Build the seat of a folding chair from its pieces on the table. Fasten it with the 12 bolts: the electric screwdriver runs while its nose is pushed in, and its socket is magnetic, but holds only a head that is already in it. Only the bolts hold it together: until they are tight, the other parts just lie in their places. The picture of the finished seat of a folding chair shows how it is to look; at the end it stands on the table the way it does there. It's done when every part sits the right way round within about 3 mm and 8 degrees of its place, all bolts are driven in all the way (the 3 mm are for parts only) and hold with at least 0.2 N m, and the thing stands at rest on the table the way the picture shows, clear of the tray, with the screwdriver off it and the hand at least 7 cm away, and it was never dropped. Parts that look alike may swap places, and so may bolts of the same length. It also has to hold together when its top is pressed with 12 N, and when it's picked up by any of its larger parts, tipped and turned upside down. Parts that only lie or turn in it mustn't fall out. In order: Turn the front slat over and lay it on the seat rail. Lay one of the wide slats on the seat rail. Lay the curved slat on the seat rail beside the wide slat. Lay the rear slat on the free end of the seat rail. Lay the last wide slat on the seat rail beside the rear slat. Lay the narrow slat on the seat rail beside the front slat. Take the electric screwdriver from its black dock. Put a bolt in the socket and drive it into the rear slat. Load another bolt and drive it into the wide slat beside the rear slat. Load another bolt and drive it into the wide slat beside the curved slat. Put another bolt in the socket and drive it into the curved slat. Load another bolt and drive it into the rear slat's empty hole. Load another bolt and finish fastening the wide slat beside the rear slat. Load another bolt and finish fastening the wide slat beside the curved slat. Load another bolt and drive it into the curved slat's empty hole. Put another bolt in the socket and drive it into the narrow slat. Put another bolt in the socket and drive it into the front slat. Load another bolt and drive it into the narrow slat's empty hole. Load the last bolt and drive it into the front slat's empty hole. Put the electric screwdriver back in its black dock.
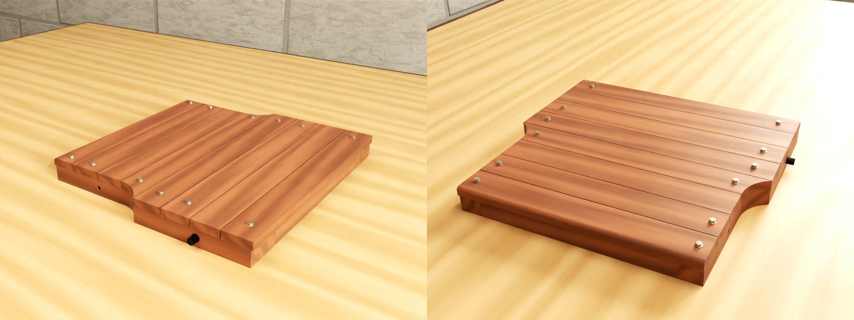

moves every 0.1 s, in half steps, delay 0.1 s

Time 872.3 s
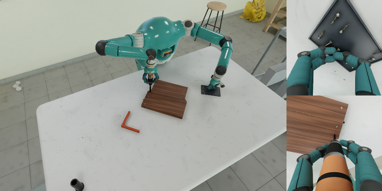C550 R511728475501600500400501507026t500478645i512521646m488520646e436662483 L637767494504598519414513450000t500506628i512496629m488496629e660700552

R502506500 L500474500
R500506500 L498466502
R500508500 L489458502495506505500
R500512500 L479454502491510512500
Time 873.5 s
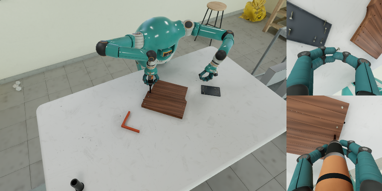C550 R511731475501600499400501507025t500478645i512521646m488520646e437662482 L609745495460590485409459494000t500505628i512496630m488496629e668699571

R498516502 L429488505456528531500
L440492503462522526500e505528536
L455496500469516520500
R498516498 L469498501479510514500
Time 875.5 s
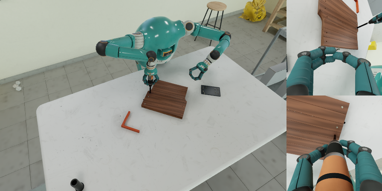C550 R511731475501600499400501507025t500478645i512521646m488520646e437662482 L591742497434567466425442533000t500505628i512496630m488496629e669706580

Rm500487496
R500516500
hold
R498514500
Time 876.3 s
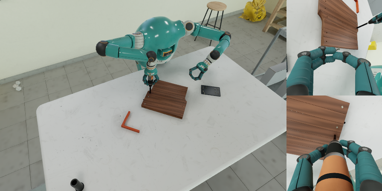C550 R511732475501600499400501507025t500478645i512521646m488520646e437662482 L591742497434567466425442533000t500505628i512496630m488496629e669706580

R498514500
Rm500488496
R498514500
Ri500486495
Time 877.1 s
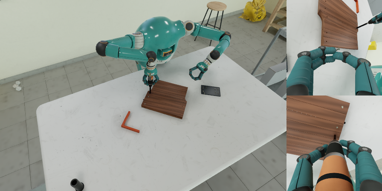C550 R511732475501600499400501507025t500478645i512521646m488520646e437662482 L591742497434567466425442533000t500505628i512496630m488496629e669706580

Ri500485496
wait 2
Ri500485495
hold
Rm500488496
R498508500500498500500
R498502500502496500500
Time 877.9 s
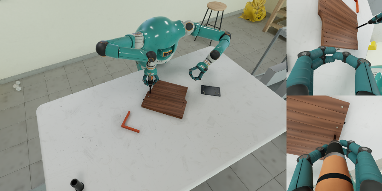C550 R511732475501600499400501507025t500478645i512521646m488520646e437662482 L591742497434567466425442533000t500505628i512496630m488496629e669706580

R498496500500496500500
R500492500500498500500
R500490500i500486495
R500488500
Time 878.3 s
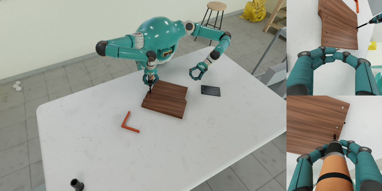C550 R511731475501600500400501505026t500478645i512521646m488520646e437662482 L591742496434567467425442533000t500505628i512496630m488496629e669706580

hold
Rt500518493
hold
R500498500
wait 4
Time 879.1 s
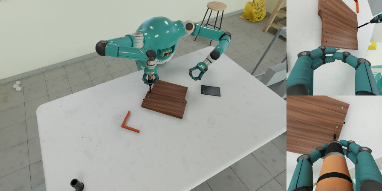C550 R511730475501600500400501505026t500478645i512521646m488520646e437662482 L591742496434567467425442533000t500505628i512496630m488496629e669706580

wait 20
R500496500
R500490500
R500484500
R502472500
R506462501500500498500
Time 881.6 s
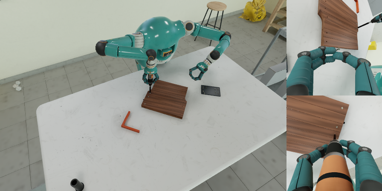C550 R511728475501600500400501505026t500478645i512521646m488520646e436662482 L591742496434567467425442533000t500505628i512496630m488496629e669706580

R516452503503502495500
R530446502506504489500e507482504
R544448503512506482500
R560450505513506476500
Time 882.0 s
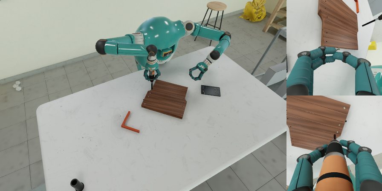C550 R516717475507600503400507507026t500478645i512521646m488520646e438658483 L591742496434567467425442533000t500505628i512496630m488496629e669707580

R575456504516508473500
R583462504519510469500
R587464504521510468500
R587466504521508468500
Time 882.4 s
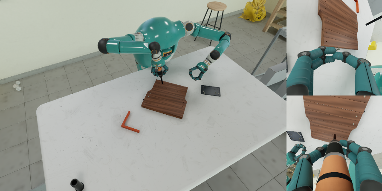C550 R533708477528595515405526515026t500478645i512521646m488520646e443657480 L591742496434567466425442533000t500505628i512496630m488496629e669707580

R589468503521508468500m500489497e530496482
R585472502523510468500
R575476504520508472500
R561484503515506477500
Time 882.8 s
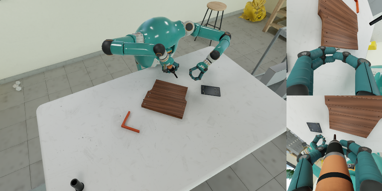C550 R550702478548584526413541526026t500478645i512521646m488520646e449657477 L591742496434567466425442533000t500505628i512496630m488496629e669707580

R542490503512506484500t500517493
R524494501508504490500
R510496500
hold
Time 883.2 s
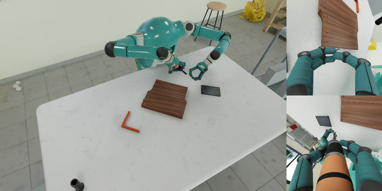C550 R560700478559575531420549533026t500478645i512521646m488520646e452658474 L591742496434567467425442533000t500505628i512496630m488496629e669707580

Ri500487496
hold
hold
hold
hold
hold
Rt500516494
hold
hold
hold
Rm500490497
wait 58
R500500500498498500500
R505506505495494497500
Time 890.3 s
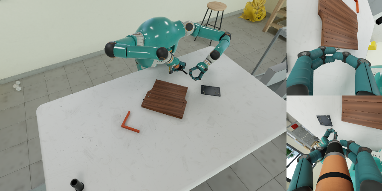C550 R561700478559574531420550533026t500478645i512521646m488520646e452658474 L591742496434567467425442533000t500505628i512496630m488496629e669707580

R512516511491488496500
R523530517483480492500
R532542523476472489500
R536546524476470487500e532508482
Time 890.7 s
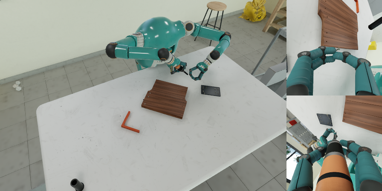C550 R564705481559574531419556519026t500478645i512521646m488520646e456660471 L591742496434567467425442533000t500505628i512496630m488496629e669707580

R534542522478474487500m500489496
R527532516485482493500
R518524512493490496500
R511512506
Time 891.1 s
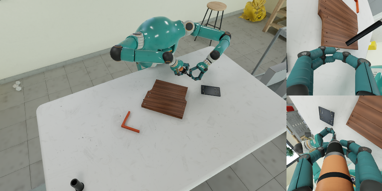C550 R570713485559574531422563498026t500478645i512521646m488520646e461662469 L591742496434567467425442533000t500505628i512496630m488496629e669706580

R505506503498500500500 L500498500
R502502500
hold
hold
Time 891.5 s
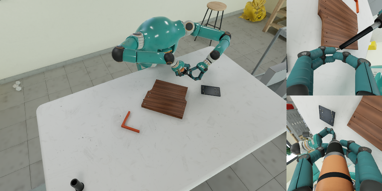C550 R572715486560574531423564496026t500478645i512521646m488520646e463662468 L591742496434567467425442533000t500505628i512496630m488496629e669706580

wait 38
R502500500
R503502503
R502504502
R500502500
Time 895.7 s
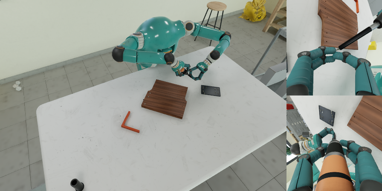C550 R573716486560574531423564496026t500478645i512521646m488520646e464662468 L591742496434567467425442533000t500505628i512496630m488496629e669706580

hold
R500498500
hold
hold
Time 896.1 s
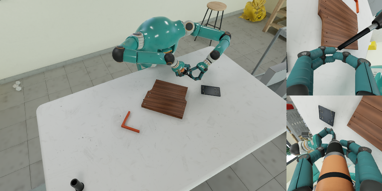C550 R573716486559574531423564496026t500478645i512521646m488520646e464662468 L591742496434567467425442533000t500505628i512496630m488496629e669706580

hold
hold
hold
hold
Ri500486495
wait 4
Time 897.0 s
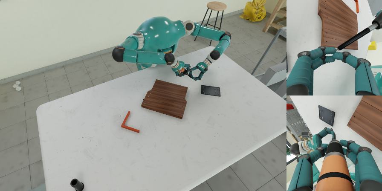C550 R573716486559574531423563496026t500478645i512521646m488520646e464662468 L591742496434567467425442533000t500505628i512496630m488496629e669706580

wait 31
R498496500
hold
R498494500
hold
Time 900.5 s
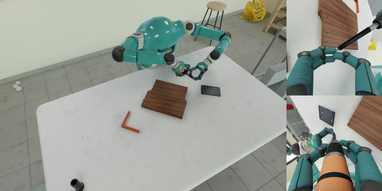C550 R572716486559574531423564496026t500478645i512521646m488520646e463662468 L591742496434567467425442533000t500505628i512496630m488496629e669706580

R498496500
hold
hold
hold
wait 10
